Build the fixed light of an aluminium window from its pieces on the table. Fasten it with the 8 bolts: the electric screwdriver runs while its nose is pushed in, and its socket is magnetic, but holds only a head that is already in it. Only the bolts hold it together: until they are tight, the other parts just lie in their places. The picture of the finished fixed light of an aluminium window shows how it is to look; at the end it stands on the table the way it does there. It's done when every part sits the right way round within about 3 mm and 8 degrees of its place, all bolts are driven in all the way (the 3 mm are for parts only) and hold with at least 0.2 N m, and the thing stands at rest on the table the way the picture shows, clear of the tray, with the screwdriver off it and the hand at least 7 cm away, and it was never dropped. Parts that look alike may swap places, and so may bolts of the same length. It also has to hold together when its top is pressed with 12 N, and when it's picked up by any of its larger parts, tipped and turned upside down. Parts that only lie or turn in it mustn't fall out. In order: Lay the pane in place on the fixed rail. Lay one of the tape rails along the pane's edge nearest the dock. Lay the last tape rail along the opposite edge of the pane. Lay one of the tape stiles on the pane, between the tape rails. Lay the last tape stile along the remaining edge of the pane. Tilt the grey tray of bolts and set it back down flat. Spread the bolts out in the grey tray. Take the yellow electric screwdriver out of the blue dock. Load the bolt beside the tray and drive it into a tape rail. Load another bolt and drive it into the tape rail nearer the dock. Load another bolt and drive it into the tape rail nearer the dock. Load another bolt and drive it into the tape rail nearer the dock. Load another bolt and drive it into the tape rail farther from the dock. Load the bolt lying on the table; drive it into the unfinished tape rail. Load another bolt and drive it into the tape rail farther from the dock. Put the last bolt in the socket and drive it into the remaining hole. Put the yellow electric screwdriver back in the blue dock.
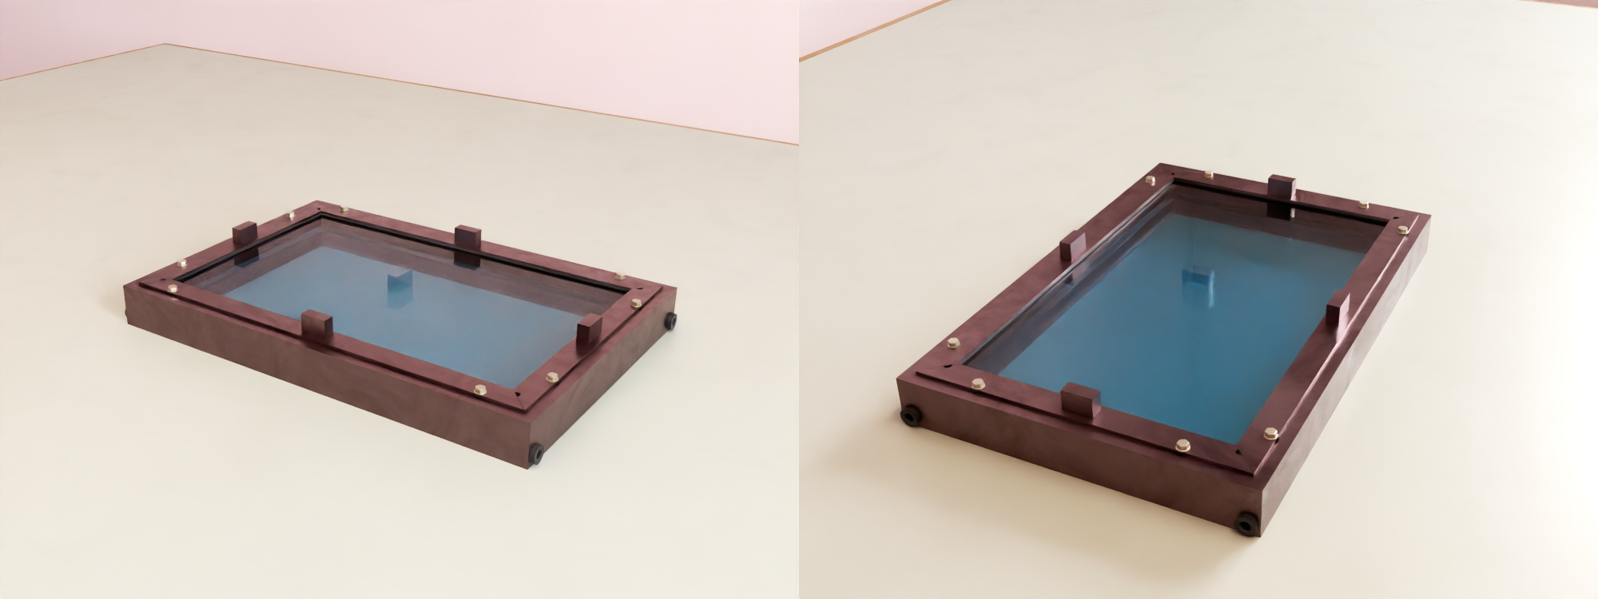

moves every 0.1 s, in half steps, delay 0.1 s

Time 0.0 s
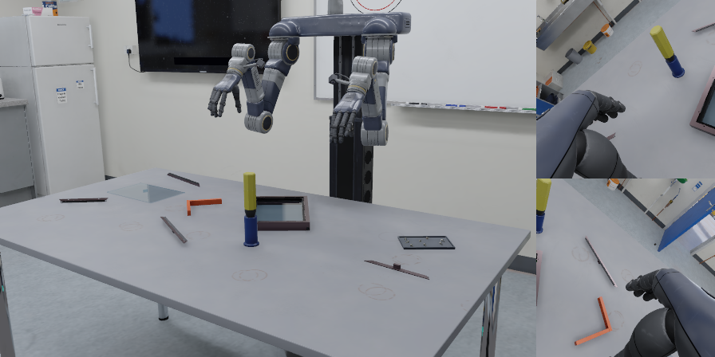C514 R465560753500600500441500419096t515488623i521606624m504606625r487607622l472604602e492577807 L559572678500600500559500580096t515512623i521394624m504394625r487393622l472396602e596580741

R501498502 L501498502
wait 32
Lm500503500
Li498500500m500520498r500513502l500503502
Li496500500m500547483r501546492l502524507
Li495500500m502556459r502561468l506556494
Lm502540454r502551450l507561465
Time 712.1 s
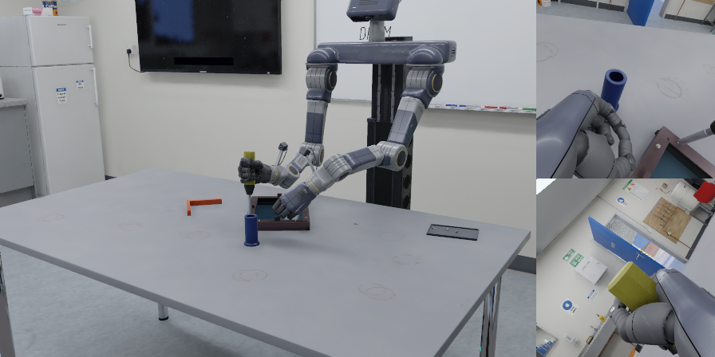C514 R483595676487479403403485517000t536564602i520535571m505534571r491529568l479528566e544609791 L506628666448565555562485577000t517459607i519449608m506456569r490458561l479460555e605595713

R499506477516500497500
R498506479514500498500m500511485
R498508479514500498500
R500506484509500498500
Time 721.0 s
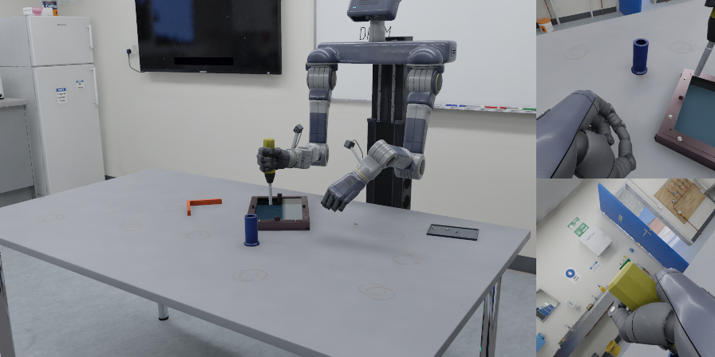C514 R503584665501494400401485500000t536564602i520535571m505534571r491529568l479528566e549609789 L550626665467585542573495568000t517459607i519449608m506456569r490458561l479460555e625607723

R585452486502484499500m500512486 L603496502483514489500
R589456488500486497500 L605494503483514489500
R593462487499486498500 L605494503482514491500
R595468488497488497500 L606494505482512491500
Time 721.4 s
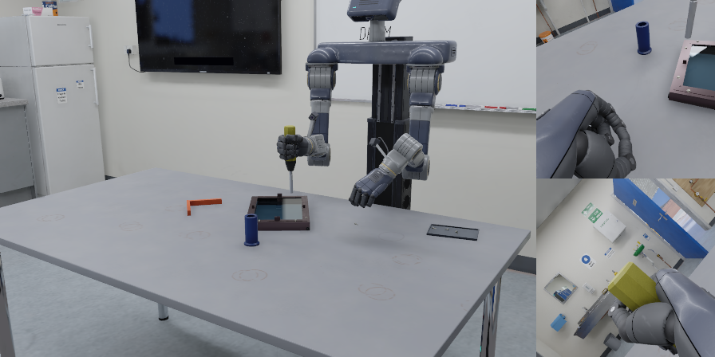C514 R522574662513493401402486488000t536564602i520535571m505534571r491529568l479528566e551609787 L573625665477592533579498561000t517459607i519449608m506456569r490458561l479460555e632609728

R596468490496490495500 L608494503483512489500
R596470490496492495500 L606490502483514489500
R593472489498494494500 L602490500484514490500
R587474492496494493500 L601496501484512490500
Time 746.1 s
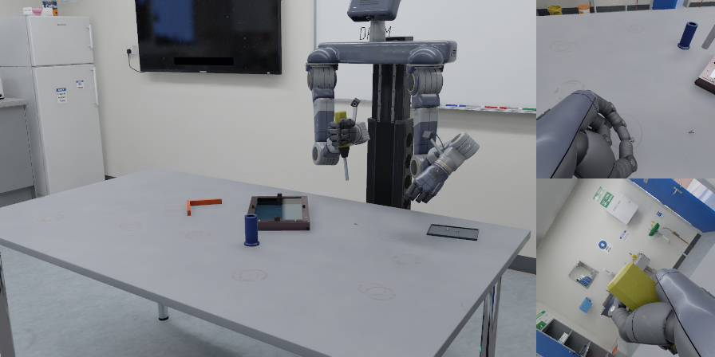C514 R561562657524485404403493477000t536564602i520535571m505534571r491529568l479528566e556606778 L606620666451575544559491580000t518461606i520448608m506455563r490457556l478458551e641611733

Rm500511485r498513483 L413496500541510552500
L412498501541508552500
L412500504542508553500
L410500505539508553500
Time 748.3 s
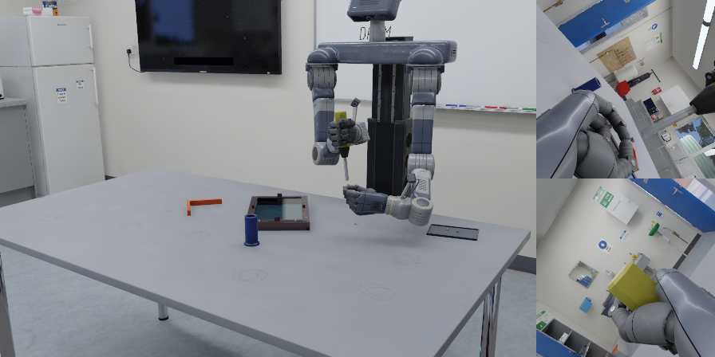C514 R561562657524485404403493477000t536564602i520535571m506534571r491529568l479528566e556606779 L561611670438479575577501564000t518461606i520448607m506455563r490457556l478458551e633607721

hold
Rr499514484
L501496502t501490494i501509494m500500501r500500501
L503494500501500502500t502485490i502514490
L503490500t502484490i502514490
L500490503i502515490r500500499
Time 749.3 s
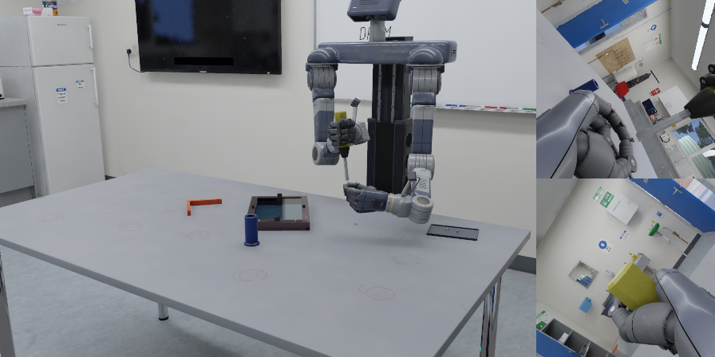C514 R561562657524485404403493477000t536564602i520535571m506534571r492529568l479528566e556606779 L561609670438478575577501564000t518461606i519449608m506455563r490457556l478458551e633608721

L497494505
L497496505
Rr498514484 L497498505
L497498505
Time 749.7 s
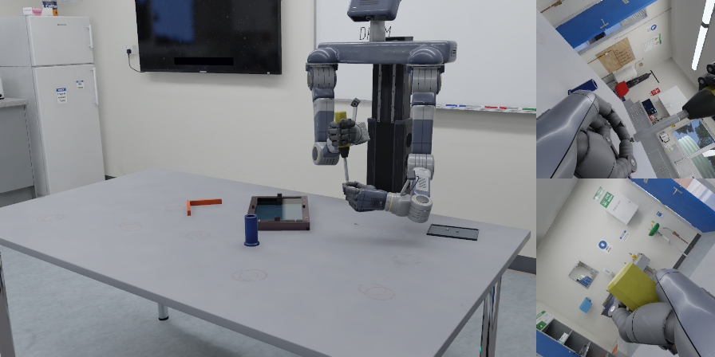C514 R561562657524485404403493477000t536564602i520535571m506534571r492529568l479528566e556606779 L561608670438478575577501564000t518460606i519449608m506455563r490457556l478458551e633608722

Rl499512479 L497498505
L498498504499500496500
L500496503496500493500
Rr498514485 L501496502494498490500
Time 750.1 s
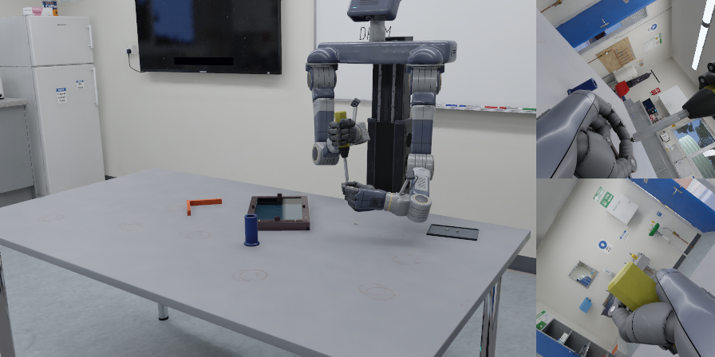C514 R561562657524485404403493477000t536564602i520535571m506534571r491529568l480528566e556606779 L560608670438479575577500564000t518460606i519449608m506455563r490457556l478458551e633608722

L501496502493500488500
L501498502491500486500
L503498500491500486500
L504498502492500491500
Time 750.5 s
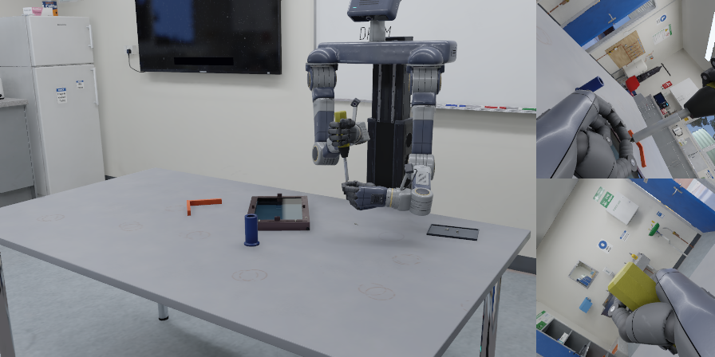C514 R561562657524485404403493477000t536564602i520535571m506534571r491529568l480528566e556606779 L560609670436490576576496564000t518460606i519449608m506455563r490457556l478458551e634608723

hold
L500498503500500500500
L498496504501500502500
L500494506
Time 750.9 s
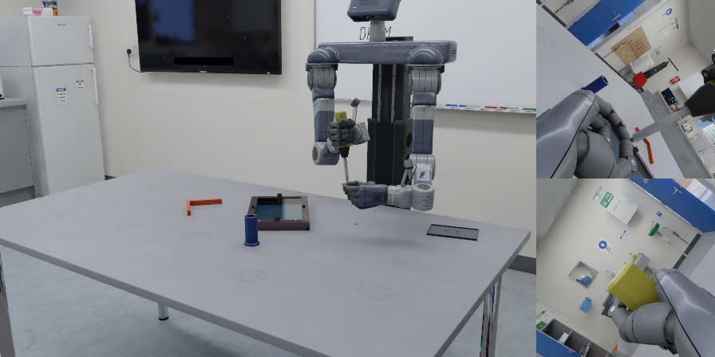C514 R561562657524485404403493477000t536564602i520535571m506534571r491529568l480528566e556606779 L561609670435493576576496565000t518460606i519449608m506455563r490457556l478458551e634608723

Rm499511485r498514484 L500492506
L500488506
Rl498512480 L498488507501500502500
hold
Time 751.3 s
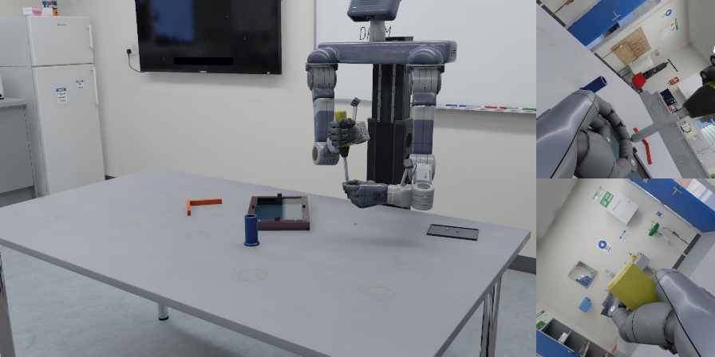C514 R561562657524486404403493477000t536564602i520535571m505534571r491529568l480528566e556606778 L561607670435492576576496565000t518460606i519448608m506455563r490457556l478458551e634608723

Ri502509482 L498492504500500503500
hold
hold
Lt504484489
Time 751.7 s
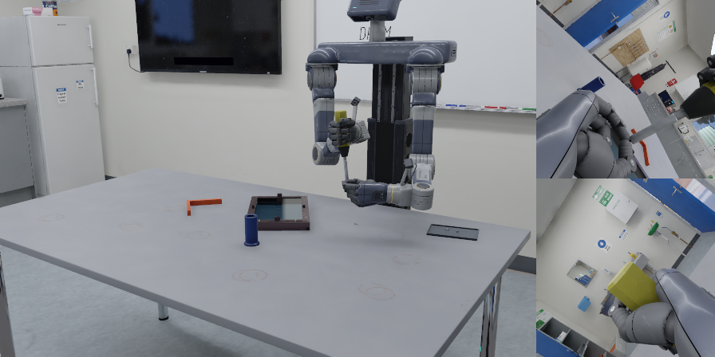C514 R561562657524487404403493477000t536564602i520535571m505534571r491529568l479528566e556606778 L560607671435491576576496565000t517460606i519448608m506455563r490457556l478458551e634608723

L500498503500500500500
L498502501
L500506500
L501506502501500502500
L501504502
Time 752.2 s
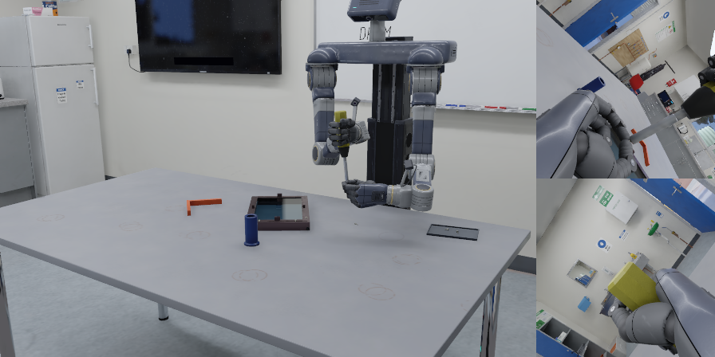C514 R561562657524486404403493477000t536564602i520535571m505534571r491529568l479528566e556606778 L560608670436490576576497565000t517461606i519449608m506455563r490457556l478458551e634608723

hold
Rm500512486 L500500503500500500500
hold
L501500504
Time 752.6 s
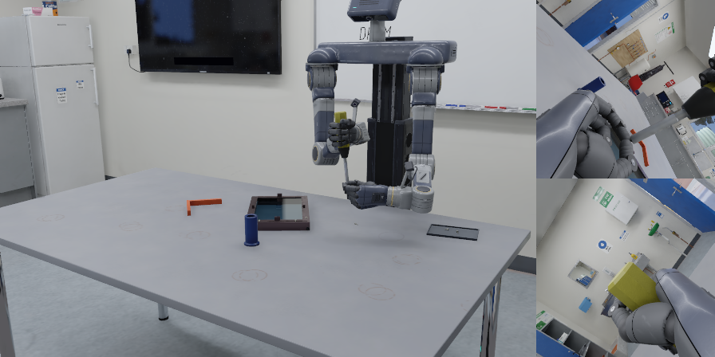C514 R561563657524485404403493477000t536564602i520535571m505534571r491529568l479528566e556606779 L561608670436489576576497565000t518461606i519449608m506455563r490457556l478458551e634608723

hold
Lt503486492i503512491m500499500
Rr499514484 L500500503t502490494i502509494r500499499l500500499
Rl499512479 Lt501493496i501507496
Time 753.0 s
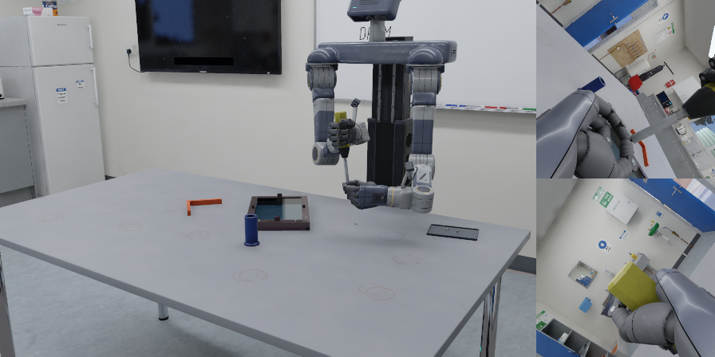C514 R561562657524485404403493477000t536564602i520535571m505534571r491529568l479528566e556606779 L561608670436489576576497565000t519461607i519449608m506455563r490457556l478458551e634608723

Ri501510482 L500502503t500494497i501505497
L501504502t500495497i501504497
L501508502t500496498l500500501
Rl498512479 L501510502500498500500t500497498i501503498m500501501r500501501
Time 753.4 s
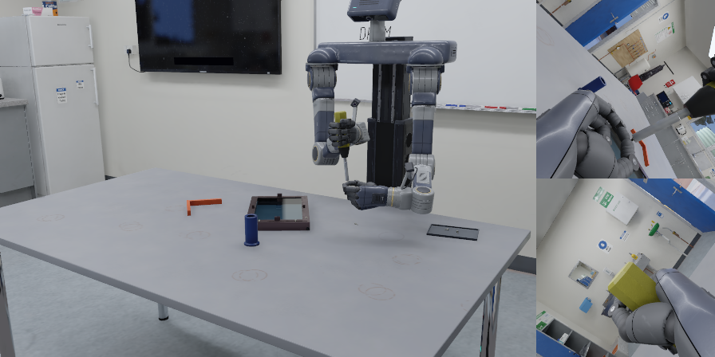C514 R561562657524485404403493477000t536564602i520535571m505534571r492529568l480528566e556606778 L561609670436489576576497564000t519460606i519449608m506455563r490457555l478458550e634608722

L503510503498492501500t499498498m500501502r500501502l501500502
Rr498514484 L503512503497484503500t499498499m500501502r500501502l501501502
L503510503498474504500m500500503r500501502l501501502
L503508503500466506500t499498499r500501502
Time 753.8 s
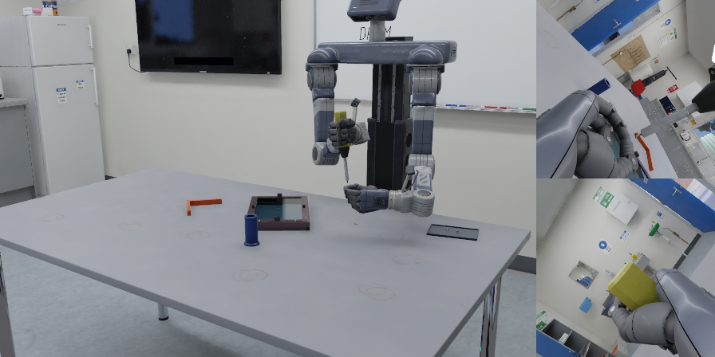C514 R561562657524485404403493477000t536564602i520535571m505534571r492529568l479528566e556606778 L561612670431489572572498569000t519460606i520450607m506456564r490458557l478459552e635609725

L504504505498464507500m500500502r500501502l500500502
L502502506498466507500m500501502
Rt497509495 L501500504498472507500r500500501l500500501
L500500503498480504500r500500501l501501501
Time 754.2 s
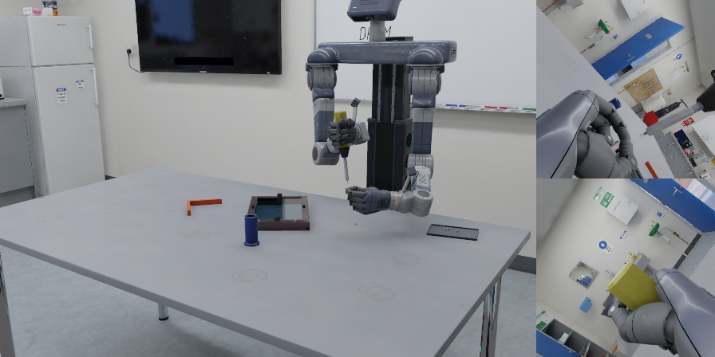C514 R561562657524485404403493477000t536564602i520535571m505534571r491529568l479528566e556606779 L561613669416486552553502585000t518460606i520450607m506456567r490459560l478459554e638611739

L500500503500488503500m500500501
hold
Rt497510494
L500498503r500500501
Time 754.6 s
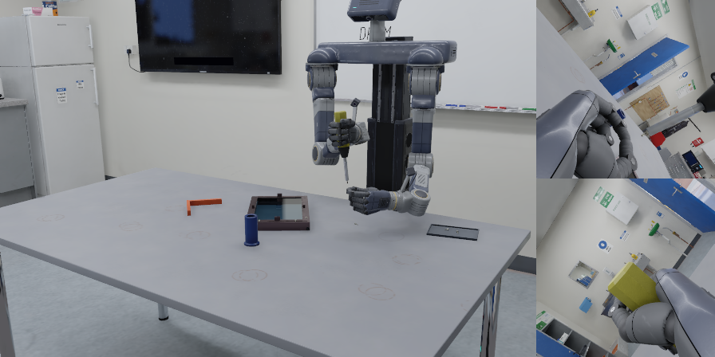C514 R561562657524485404403493477000t536564603i520535571m505534571r491529568l479528566e556606778 L561613669411485544544503590000t518460606i520450607m506457568r490459561l479460555e639611744

Rm500511485 Li500501500
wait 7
Rt498510493
hold
hold
hold
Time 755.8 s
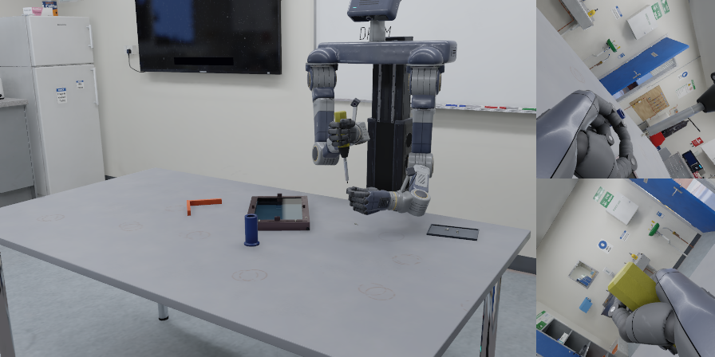C514 R561562657524485404403493477000t536565602i520535571m506534571r491529568l479528566e556606778 L561613669411484544544503590000t518460606i520450607m506456568r490459561l479460555e639611743

hold
Rl499512479
hold
Rt498509494
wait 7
Rm499512486
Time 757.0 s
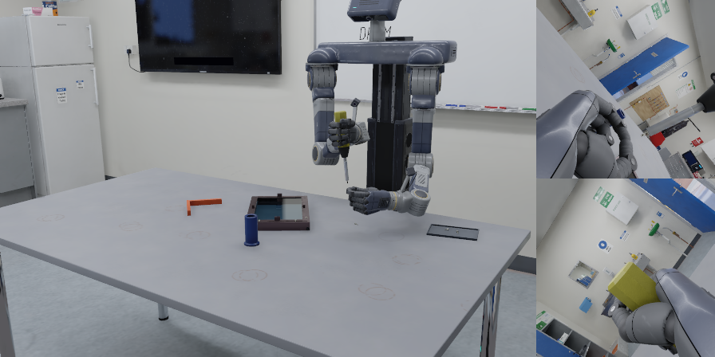C514 R561562657524485404403493477000t536565602i520535571m506534571r491529568l480528566e556606778 L561613669411484544544503590000t518460606i520450607m506456568r490459561l479460555e639611743

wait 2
Rl498512479
hold
R495494504501502502500
R485486507501504502500
R462488511498508501500i502509482
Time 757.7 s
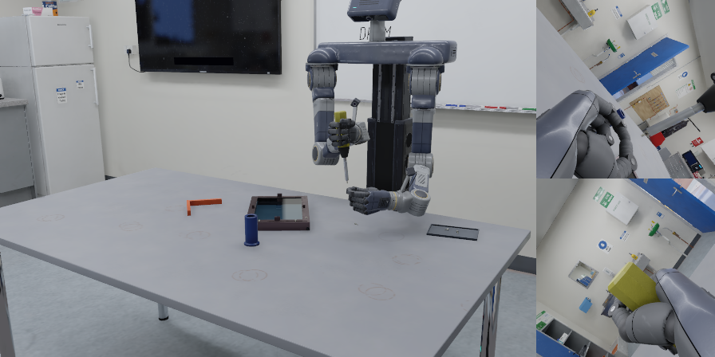C514 R561562657523485404403493478000t536565602i520535571m505534571r491529568l479528566e556606778 L561613669411484544544503590000t518460606i520450607m506456568r490459561l479460555e639611743

R436500517497516503500
R416512524497520503500 L500504503497502500500
R405516527495522504500 L503514503496504498500
R403518527495524504500 L488518513491508492500
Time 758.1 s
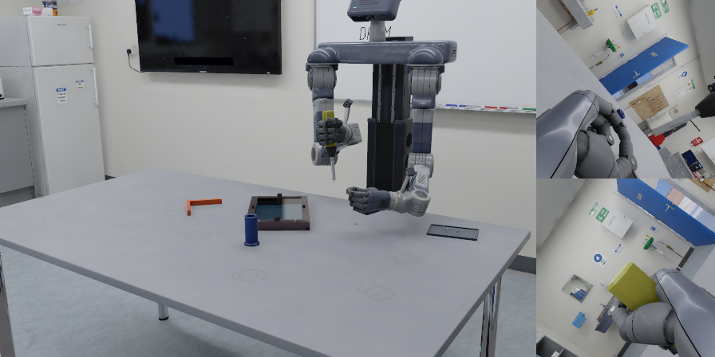C514 R548562660514483402401491488000t536565602i520535571m505534571r491529568l479528566e555607781 L561614669412485544544504590000t518460606i520450607m506456568r490459561l479460555e639611743

R406518525495524504500t497509495m500512485 L457512533481514484500
R408518530497524503500r498513483 L432506552475520479500
R410518539497522503500 L421506561472522479500
R415518548497520503500 L416506565471524478500
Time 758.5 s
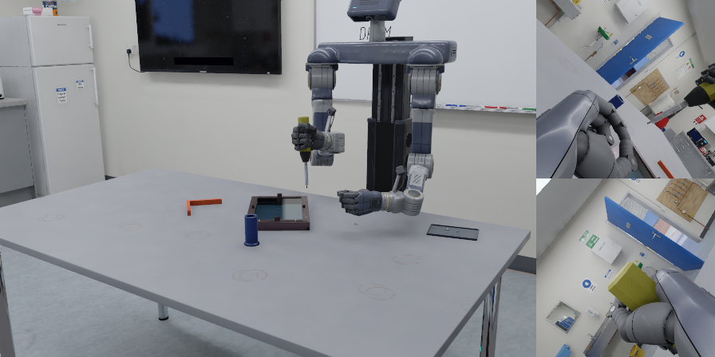C514 R526567665497480402401488506000t536564602i520535571m505534571r491529568l479528566e553608785 L553617675416499554554509584000t518460606i520450607m506456568r490459561l479460555e638611741

R418520558497520503500 L416506568471524478500
R426522568497520503500 L416506568471524478500
R434524577497516503500r498514484 L416504565471522478500
R443520585497514503500 L415502564472522476500
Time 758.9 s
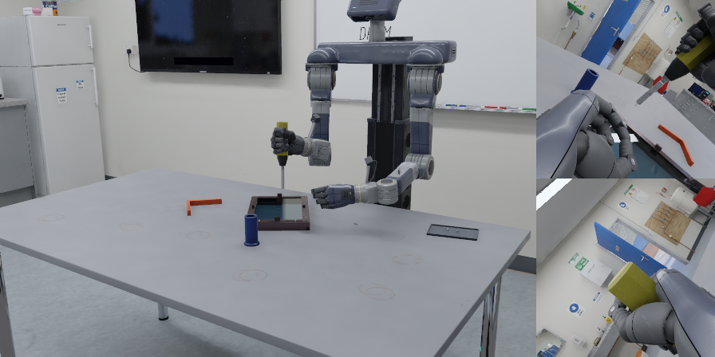C514 R506572680481476405404486523000t536564603i520535571m505534571r491529568l479528566e552611796 L533621692431529567572516567000t518460606i520450607m506456568r490459561l479460555e635611734

R451518591498512501500 L416504565472524476500e469488451
R459516594498510501500 L416506565471524478500
R469516597498508501500 L417506562471522478500
R475516597500508500500 L418506564471522478500
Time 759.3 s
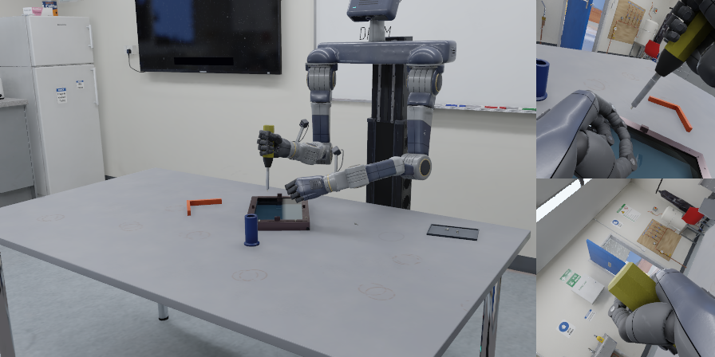C514 R496576697474474407406485530000t536564603i520535571m505534571r491529568l479528566e555611807 L517623704448551569584516552000t518460606i520450607m506456568r490459561l479460555e629608726

R473516596500506500500 L425504560473520481500
R473518596498506501500 L440504550479516484500
R475522597498506501500 L459504535484512487500
R476522593498506501500 L477502519491506492500
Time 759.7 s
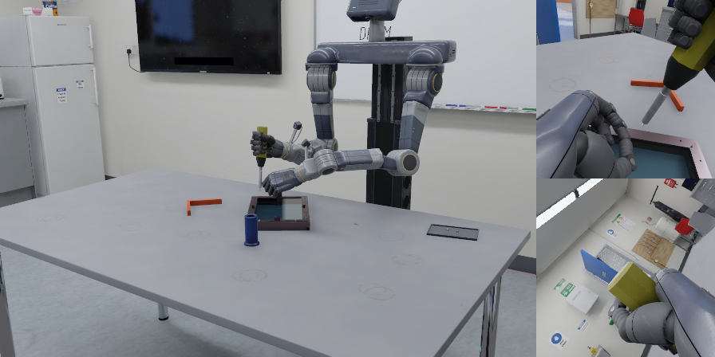C514 R490580718470473409407485535000t536564603i520535571m505534571r491529568l479528566e562609823 L501625717468570563593511535000t518460606i520450607m506456568r490459561l479460555e615602718

R477518587498506501500 L492498509
R484518568498506501500i501510483
R494522542497504503500m500512486l499512480
R500524521494502502500t498509494
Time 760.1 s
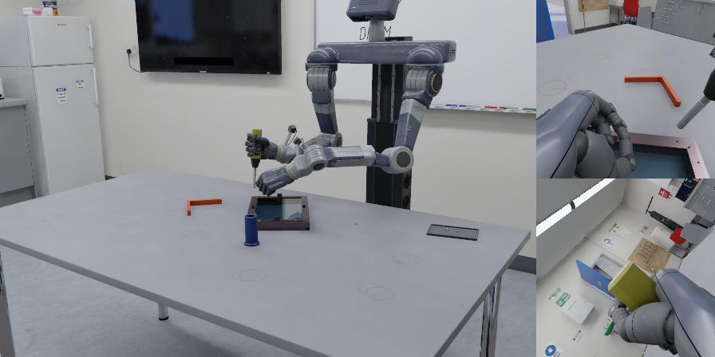C514 R484585737466471410409485539000t536564603i520535571m505534571r491529568l479528566e567604835 L498625719472574561594509532000t518460606i520450607m506456568r490459561l479460555e611600716

R502524512494500502500
R504516505
R504506502500500500500
hold
